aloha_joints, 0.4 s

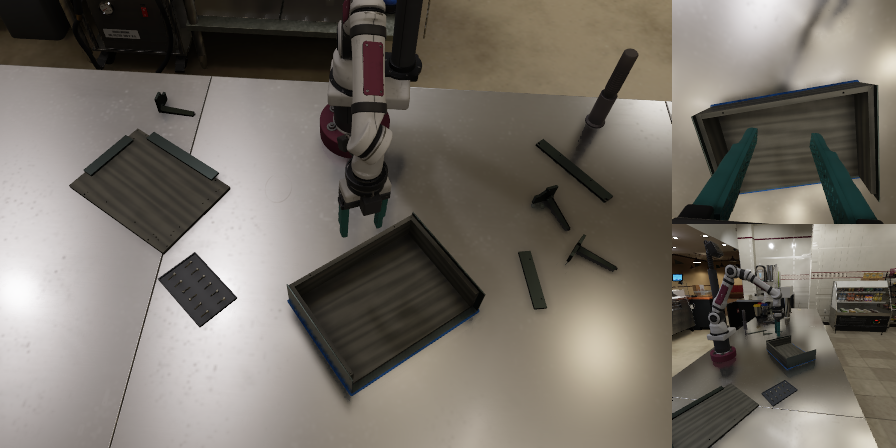R joints -5 23 101 -20 67 -35, 390 33 182, -1 -2 -100, -38 92 -2, 56. Camera 981 36 1108, -54 -5 -84, -8 100 0
[-0.096, 0.397, 1.760, -0.340, 1.166, -0.606, 0.70]

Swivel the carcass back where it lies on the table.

[-0.246, 0.421, 1.950, -0.242, 0.908, -0.597, 0.70]
